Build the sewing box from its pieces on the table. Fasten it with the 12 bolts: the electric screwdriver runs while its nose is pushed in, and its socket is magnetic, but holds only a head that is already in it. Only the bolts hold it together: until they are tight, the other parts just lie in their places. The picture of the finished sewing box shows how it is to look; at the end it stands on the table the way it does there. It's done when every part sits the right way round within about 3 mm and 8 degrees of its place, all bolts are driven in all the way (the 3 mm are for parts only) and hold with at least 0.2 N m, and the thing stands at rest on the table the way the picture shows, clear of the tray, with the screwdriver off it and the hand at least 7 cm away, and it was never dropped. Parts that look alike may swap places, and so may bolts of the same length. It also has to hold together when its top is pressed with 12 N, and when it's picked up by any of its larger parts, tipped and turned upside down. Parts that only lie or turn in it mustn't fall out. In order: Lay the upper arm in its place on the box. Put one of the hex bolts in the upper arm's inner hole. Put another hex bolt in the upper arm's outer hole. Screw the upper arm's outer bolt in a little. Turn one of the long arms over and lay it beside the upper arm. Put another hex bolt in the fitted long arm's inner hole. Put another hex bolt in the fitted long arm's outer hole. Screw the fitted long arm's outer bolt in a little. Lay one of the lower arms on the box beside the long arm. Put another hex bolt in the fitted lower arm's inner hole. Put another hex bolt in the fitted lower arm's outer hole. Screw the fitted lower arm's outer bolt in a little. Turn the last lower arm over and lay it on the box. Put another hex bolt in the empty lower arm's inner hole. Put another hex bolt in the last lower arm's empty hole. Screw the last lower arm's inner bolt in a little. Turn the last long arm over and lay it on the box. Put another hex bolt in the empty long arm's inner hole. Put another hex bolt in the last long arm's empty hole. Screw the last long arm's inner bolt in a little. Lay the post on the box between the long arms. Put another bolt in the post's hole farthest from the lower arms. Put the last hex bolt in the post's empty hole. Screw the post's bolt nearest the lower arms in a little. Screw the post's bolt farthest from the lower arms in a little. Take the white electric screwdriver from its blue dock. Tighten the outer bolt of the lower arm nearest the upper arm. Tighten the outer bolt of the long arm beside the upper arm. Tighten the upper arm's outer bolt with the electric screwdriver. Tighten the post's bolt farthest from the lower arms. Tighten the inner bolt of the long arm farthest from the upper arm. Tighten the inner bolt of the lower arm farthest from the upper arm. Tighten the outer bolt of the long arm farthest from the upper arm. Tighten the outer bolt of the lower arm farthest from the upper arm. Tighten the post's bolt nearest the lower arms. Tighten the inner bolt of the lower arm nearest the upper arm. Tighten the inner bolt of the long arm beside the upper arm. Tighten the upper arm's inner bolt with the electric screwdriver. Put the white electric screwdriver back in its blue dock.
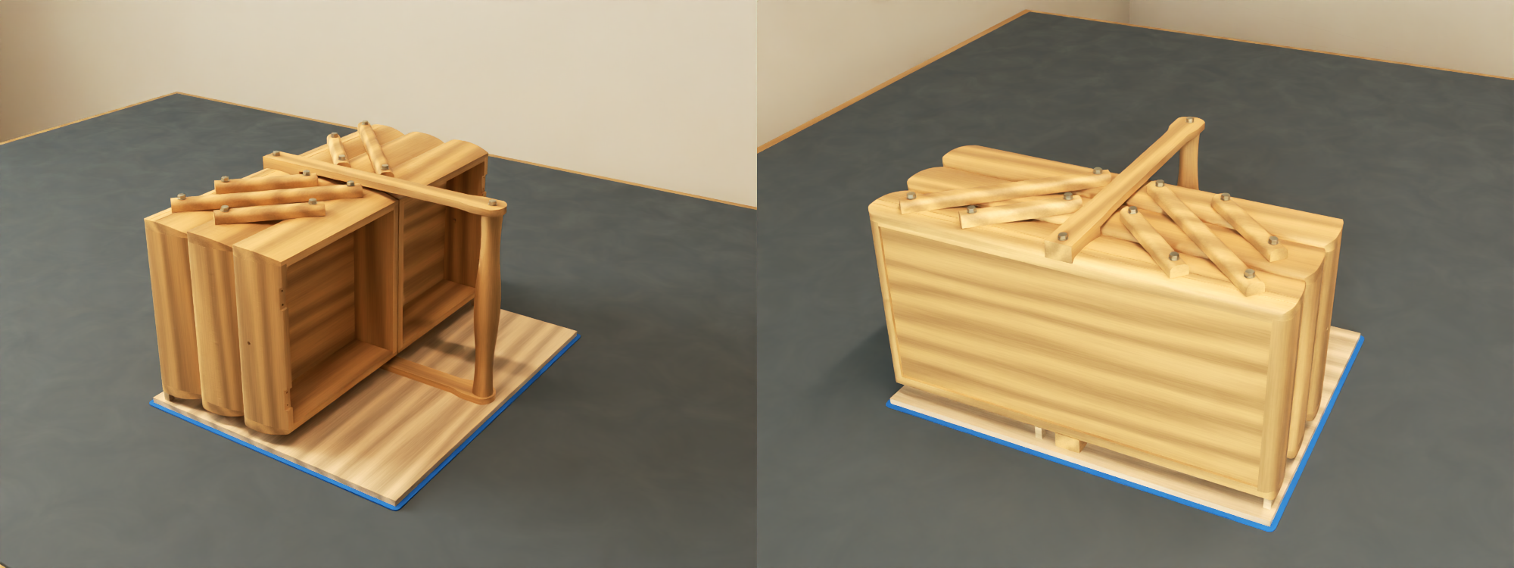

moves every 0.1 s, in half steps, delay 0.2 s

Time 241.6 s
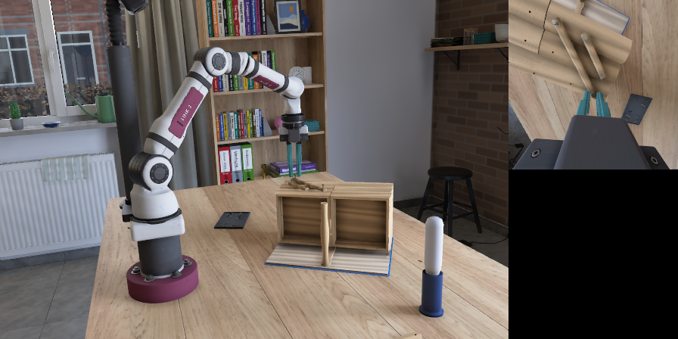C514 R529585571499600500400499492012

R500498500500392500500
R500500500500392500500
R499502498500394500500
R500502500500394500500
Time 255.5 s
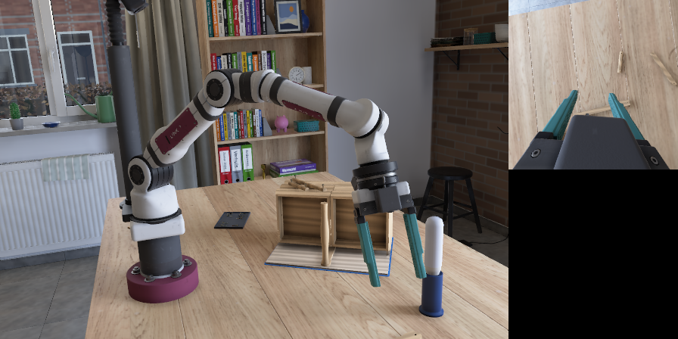C514 R552587403511594468401510494060

R454550415493506505500
R456560425494504507500
R457572435495502509500
R466580451497498508500
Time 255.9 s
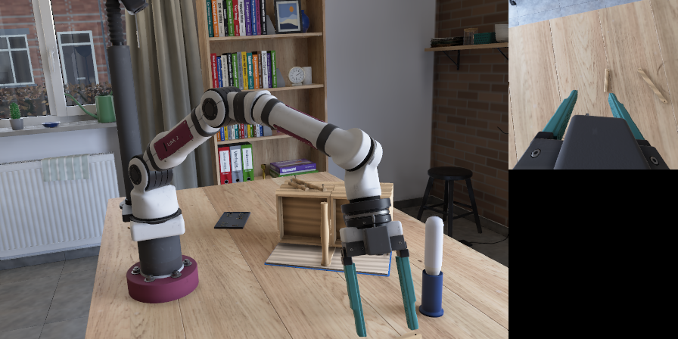C514 R542595384507593464400507499060

R479582469499494509500
R490572485500494506500
R498556494500496504500
R502536499
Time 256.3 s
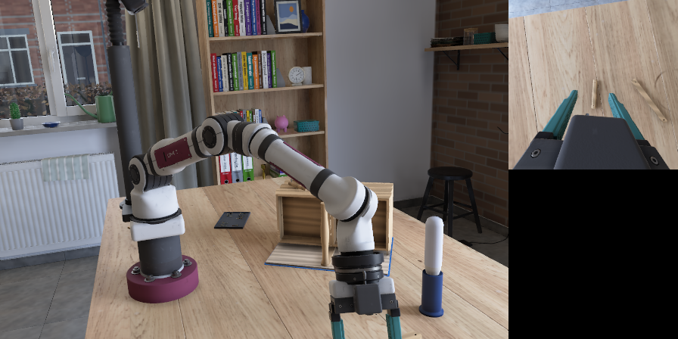C514 R535611374502593463400501498060

hold
R500504500
hold
hold
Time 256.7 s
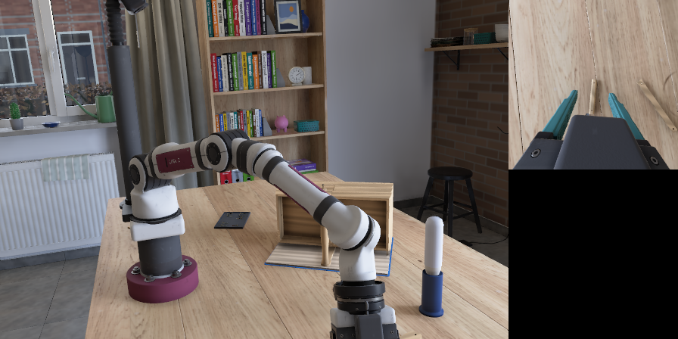C514 R535619373500593463400499496060

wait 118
R500506500500500500466
R499522496
R498538494
R499538496
R499532498
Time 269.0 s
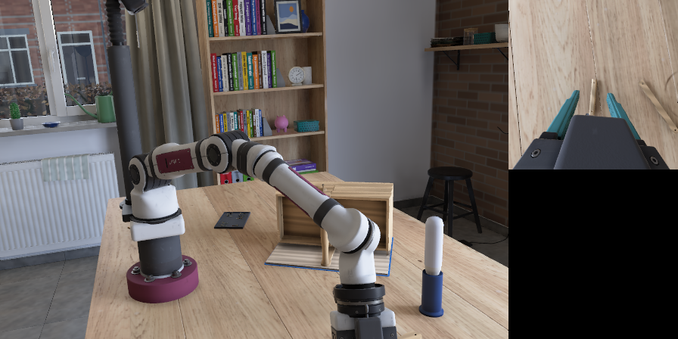C514 R535621373500593463400499496046

R500522500
R500514500
R501508502
R503506501
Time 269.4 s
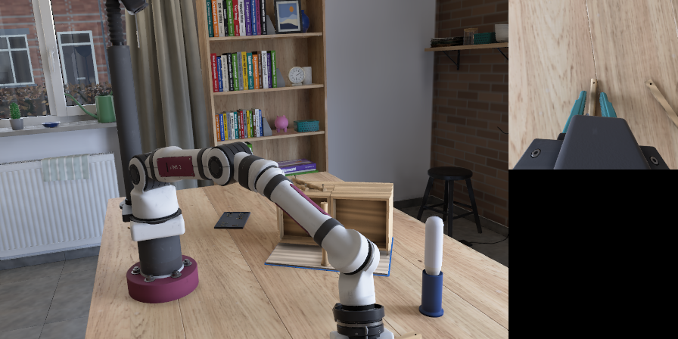C514 R534628372500593463400499496026

hold
hold
R500500500500500500474
hold
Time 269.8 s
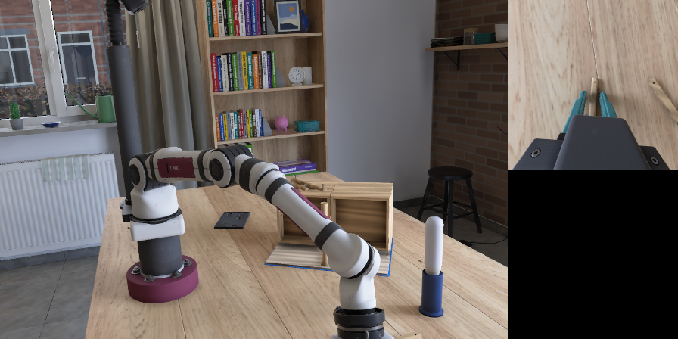C514 R535630373500593463400499496026

hold
hold
hold
hold
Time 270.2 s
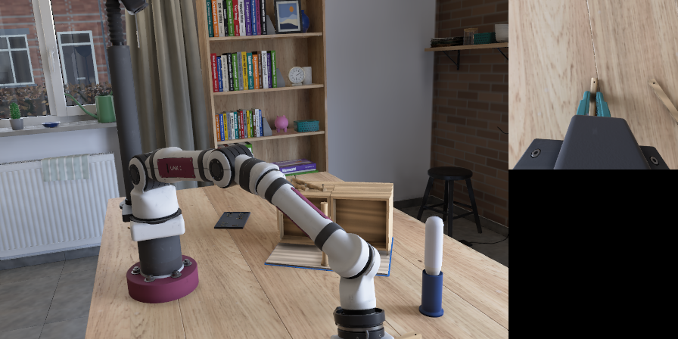C514 R535630373500593463400499496011

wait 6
R499496498
R499478498
R500454500
R502428506499504498500
R508410514499508496500
R519408533499506496500
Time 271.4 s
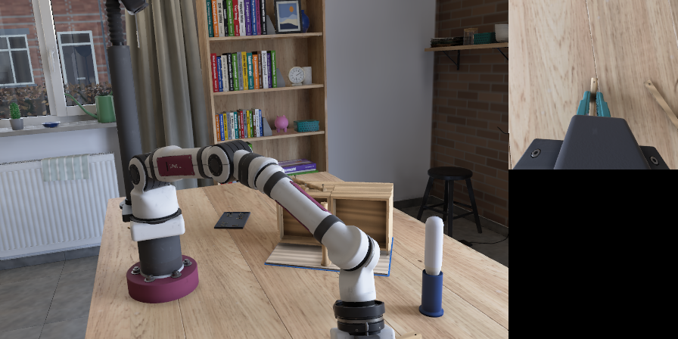C514 R535625372501593463400499496011

R531416552499504496500
R540428568501502497500
R545438577
R548450584504498499500
